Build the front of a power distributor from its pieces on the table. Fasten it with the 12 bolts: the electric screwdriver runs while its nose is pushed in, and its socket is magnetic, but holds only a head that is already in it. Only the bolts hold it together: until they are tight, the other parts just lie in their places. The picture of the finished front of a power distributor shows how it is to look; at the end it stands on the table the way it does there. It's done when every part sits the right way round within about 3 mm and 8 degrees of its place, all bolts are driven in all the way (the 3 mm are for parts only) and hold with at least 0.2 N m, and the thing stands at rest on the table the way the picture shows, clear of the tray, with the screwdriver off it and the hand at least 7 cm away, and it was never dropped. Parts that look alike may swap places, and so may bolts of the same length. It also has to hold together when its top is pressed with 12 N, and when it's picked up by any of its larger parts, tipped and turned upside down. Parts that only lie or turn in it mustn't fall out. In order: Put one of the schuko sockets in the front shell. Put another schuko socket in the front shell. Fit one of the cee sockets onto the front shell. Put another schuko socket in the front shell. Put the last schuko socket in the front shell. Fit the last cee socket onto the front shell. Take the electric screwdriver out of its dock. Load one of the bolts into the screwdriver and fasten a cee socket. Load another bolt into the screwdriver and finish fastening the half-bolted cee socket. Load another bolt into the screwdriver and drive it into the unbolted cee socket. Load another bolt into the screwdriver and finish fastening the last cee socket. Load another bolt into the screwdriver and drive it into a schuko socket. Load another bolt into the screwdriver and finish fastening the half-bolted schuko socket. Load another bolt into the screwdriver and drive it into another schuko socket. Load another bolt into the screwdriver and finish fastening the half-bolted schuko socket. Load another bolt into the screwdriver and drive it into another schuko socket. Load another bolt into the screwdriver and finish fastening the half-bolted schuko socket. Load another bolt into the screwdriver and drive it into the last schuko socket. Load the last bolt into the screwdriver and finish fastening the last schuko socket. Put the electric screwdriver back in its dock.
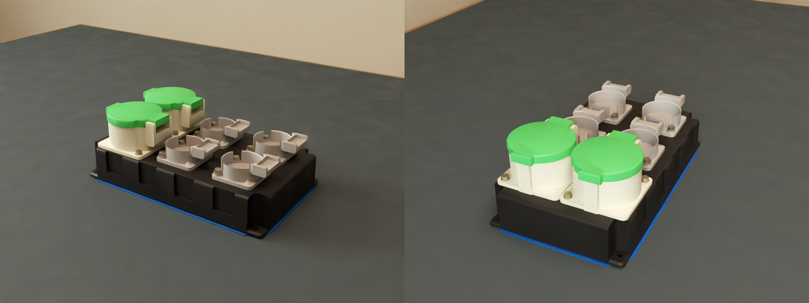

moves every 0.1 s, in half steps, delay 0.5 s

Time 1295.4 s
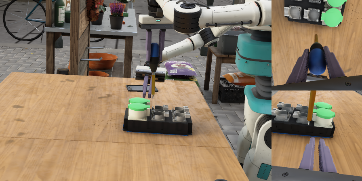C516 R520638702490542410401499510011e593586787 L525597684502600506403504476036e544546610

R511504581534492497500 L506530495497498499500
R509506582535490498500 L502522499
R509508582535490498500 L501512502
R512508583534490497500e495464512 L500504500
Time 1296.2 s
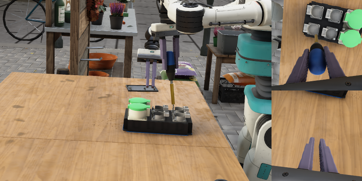C516 R525639737500581442400499497013e593566802 L539603675511599495406509468036e545545604

R509516582533492495500
R510518578531490496500
R510518573531490496500e492488497
R509518567527492496500
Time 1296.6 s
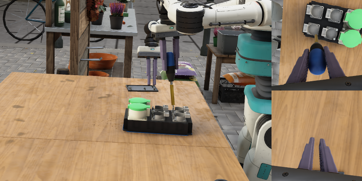C516 R528641755506593464400503490013e592560804 L539604675511599495406509468036e545546604

R507516559523494497500
R506514544519496497500
R505508529513498498500
R503504514506498499500
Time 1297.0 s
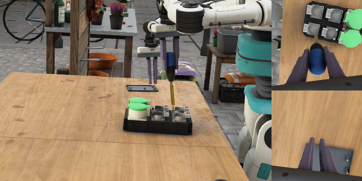C516 R530645773511599488402509485013e591557804 L539604675511599495406509468036e545546604

hold
hold
hold
hold
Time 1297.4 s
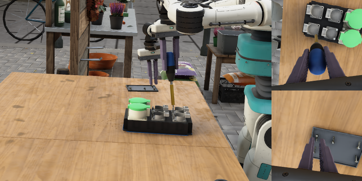C516 R531648784513599504402514483013e590556804 L539604675511599495406509468036e545546604

hold
hold
hold
hold
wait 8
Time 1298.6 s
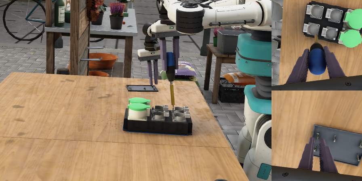C516 R532648785514599506403514482013e590556804 L539604675511599495406509468036e545546604

hold
hold
hold
hold
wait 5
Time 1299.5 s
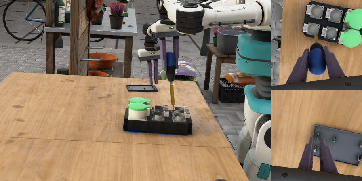C516 R532648785514599506403514482013e590556804 L539604675511599495406509468036e545546604

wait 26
R500506500 L499502498
R500512500500498500500 L501504497503500501500
R499518498 L501506497
R499520498500498500500
R500520500 L500502500
R500518500 L499500503
L499500503
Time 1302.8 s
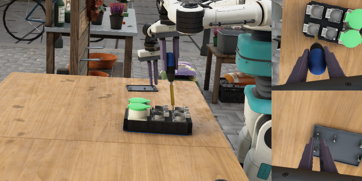C516 R532649785514599506403514482013e590557804 L539604674511599496406509468036e545546604

R500504500500500500487 L498500501
L498498501503500501500
L501498497504500503500
L510498488509500509500
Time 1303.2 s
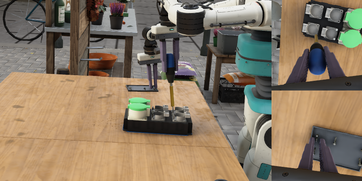C516 R531653785514599506403515481013e589559802 L539605674511599497406509468036e546547603

L519496480517500516500
L522496473520500517500
L522498476517502516500e532500433
L513498487509502509500
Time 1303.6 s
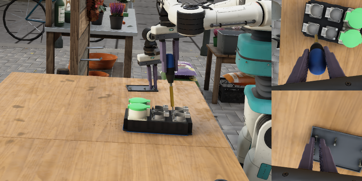C516 R531654785513599506403514481002e589559802 L539605674510599497406509468036e546547603

L504498496504500503500
hold
hold
hold
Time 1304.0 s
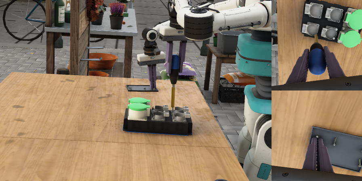C516 R531654785514599506403514481003e589559802 L543605670499600509405502469036e550548591

hold
L500500500
L500508500
L502514499
L504516498
L504516498
hold
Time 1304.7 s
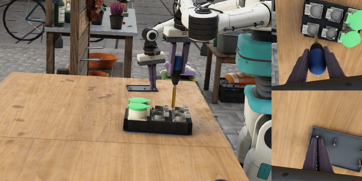C516 R531654785514599506403514481003e589559802 L544605669497599512405500469036e553548586

hold
hold
hold
L502512499e502516504
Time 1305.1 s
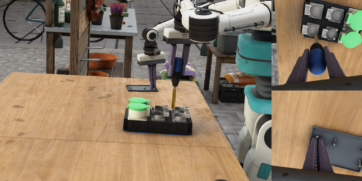C516 R531654785513599506403514481003e589559802 L545607668496599512405500469036e553549586

hold
L502512499
hold
hold
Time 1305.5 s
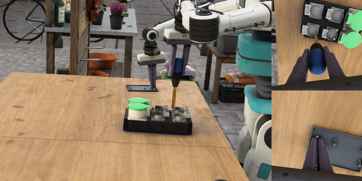C516 R531654785513599506403514481003e589559802 L545607668496599512405500469036e553549586

hold
hold
hold
L502512499
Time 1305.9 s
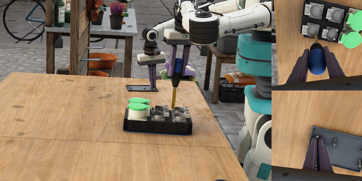C516 R531654785513599506403514481003e589559802 L545607668496599512405500469036e553550586

hold
hold
hold
hold
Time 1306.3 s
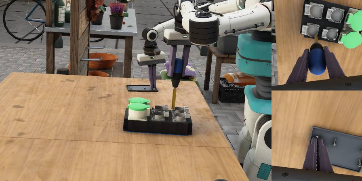C516 R531654785513599506403514481003e589559802 L545608668496599512405500469036e554551586

R502502499
R502496499
R502488499 L502510499
R496476493496500502500e502482508 L502510499
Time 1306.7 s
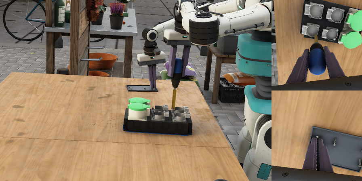C516 R531654785513599506403514481003e589559802 L545608668496599512405500469036e554551586

R496466482492502502500 L502510499
R496466464483504502500 L502510499
R494470447477506503500 L502512499
R492478435470508503500
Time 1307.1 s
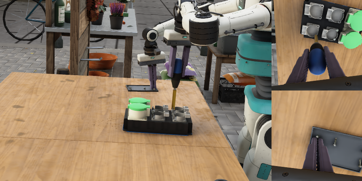C516 R532654785514599506403515481003e589559802 L545608668496599512405500469036e554551586

R491482428468510503500
R492484426466510503500
R491484424466508503500
R490486425466508503500 L502512499
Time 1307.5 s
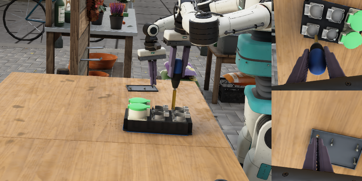C516 R531647781512599499402512481003e590556804 L545608668496599512405500469036e554551586

R487490424466510503500
R488490426466510503500e505516497
R490490427465508502500
R491492424465508502500
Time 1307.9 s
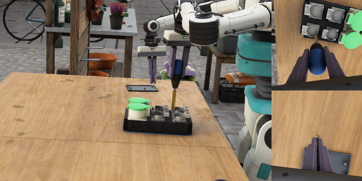C516 R529643766509597476401506486003e592558805 L545609668496599512405500469036e554551586

R490494425465508502500
R489494428466510503500
R489496428465510502500
R490496429465508502500
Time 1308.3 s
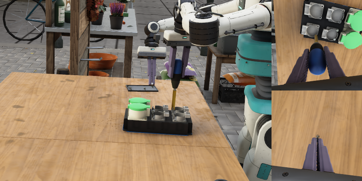C516 R527640749504588452400500492003e593561804 L545609669496599512405500469036e554551586

R490498429465506502500
R490500429467508501500
R490500429467508501500e500542464
R490502431465508502500
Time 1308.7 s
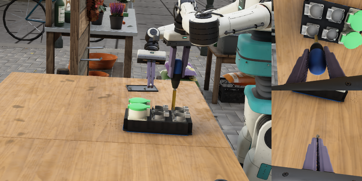C516 R525638733499573431400498499003e594568802 L545609669496599512405500469036e554551586

R490506431465506502500
R490508431469506500500
R489508432473506500500
R490506438480504501500
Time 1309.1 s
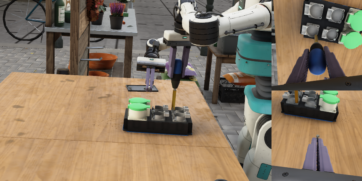C516 R523638717494552415400497505003e594578796 L545609669496599512405500469036e554551586

R491504446487502500500
R495504462
R497502477
R499500489
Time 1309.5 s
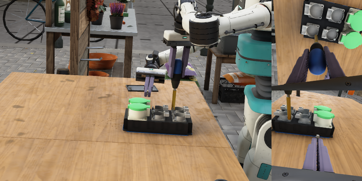C516 R521639702490529405401499510003e594589785 L545609669496599512405500469036e554551586

hold
hold
hold
hold
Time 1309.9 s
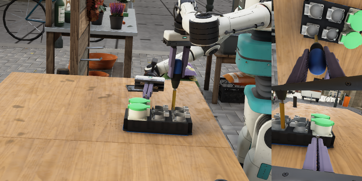C516 R519640691488518402401500512003e592594774 L545609668496599512405500469036e554551586

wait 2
L502508499
L502502499
L502494499
L502488499
L502482499500500500500
L502474499
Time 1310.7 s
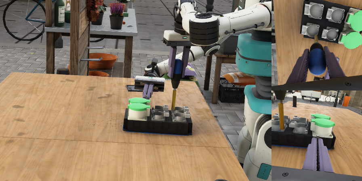C516 R519640689488519403401500512003e592594774 L545609669496599512405500469036e554551586

L500478500
L498486501
hold
hold
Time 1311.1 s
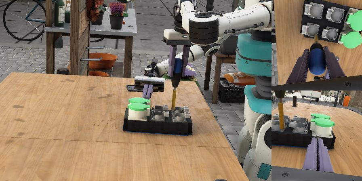C516 R519640689488519403401500512003e592594774 L545607669496599512405500469036e554551586

hold
hold
hold
hold
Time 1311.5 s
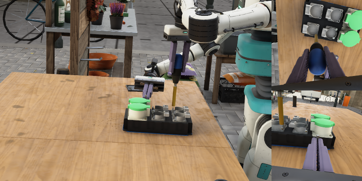C516 R519640689488519403401500512003e592594774 L545603668496599512405500469036e553549586

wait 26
L500492500
L500482500
L494468505
L486458512
L470458526
L452462539
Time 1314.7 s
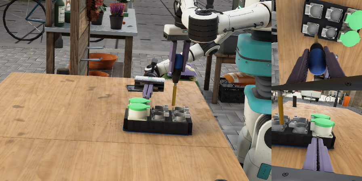C516 R519640689488519403401500512003e592594774 L545603668496599512405500469036e553549586

L439474553
L431486559
L431498559
L433504558501500502500
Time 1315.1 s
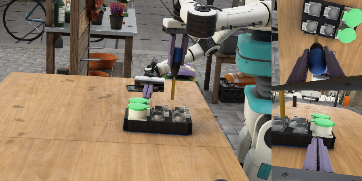C516 R519640689488519403401500512003e592594774 L542596670496599512405500469036e552546588

L443512548
L458518536
L475520521
L489516510
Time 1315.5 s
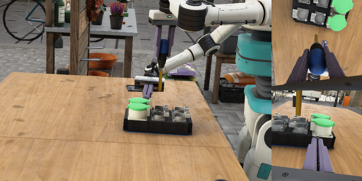C516 R519640689488519403401500512003e592594774 L529592682497599512405501469036e546543600

L496508502
L500502500500500500500
hold
hold
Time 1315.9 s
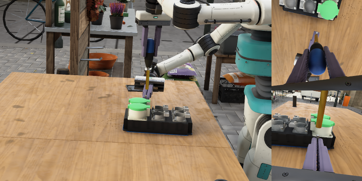C516 R519640689488519403401500512003e592594774 L518595691497599512405501469036e543543612

hold
hold
hold
hold
hold
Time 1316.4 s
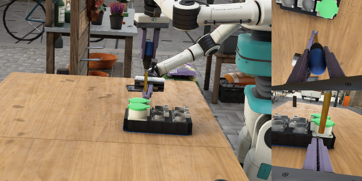C516 R519640689488519403401500512003e592594774 L517597692497599512405500469036e543544613

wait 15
L501498497500498500500
L504504489500488500500e502496490
L506510481500476500500
L505512487500470500500
L502510495499468498500
L500508500499466498500
L500506500500470500500
L500504500500510500500
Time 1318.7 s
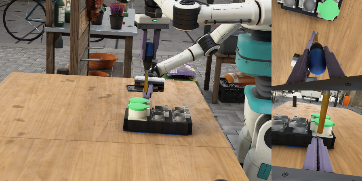C516 R519640689488519403401500512003e592594774 L518598690496599511407500463036e543544612

L500500500500556500500
L500500500500578500500
L500500500500582500500e500494500
L502498499500582500500
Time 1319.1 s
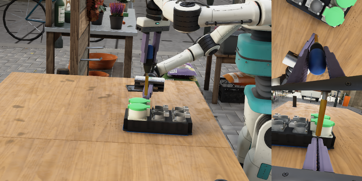C516 R519640689488519403401500512003e592594774 L518600689494599510419501442036e544545611

L504496500501584502500
L503496501501584502500
L501498502500574500500
L499498503500520500500
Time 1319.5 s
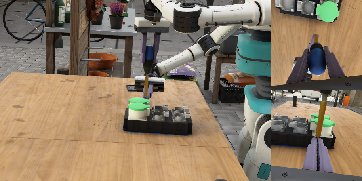C516 R519640689488519403401500512000e592594774 L518601689498599511402501478036e544546611

L498498501500456500500e502496490
L499498498502424499500
L501498497502416499500
L502498504503416501500
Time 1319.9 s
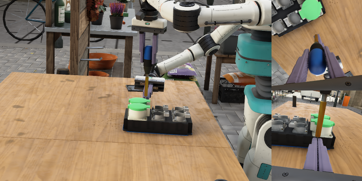C516 R519640689488519403401500512001e592594774 L518601689505599510408500539036e543545612

L502498504503418501500
R500500500 L500498500500518500500
hold
hold
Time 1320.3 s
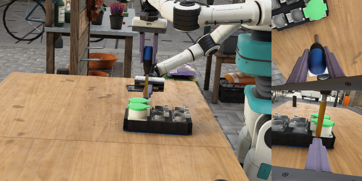C516 R519640689488519403401500512000e592594774 L518601689501599511400500509036e543545612

hold
hold
hold
hold
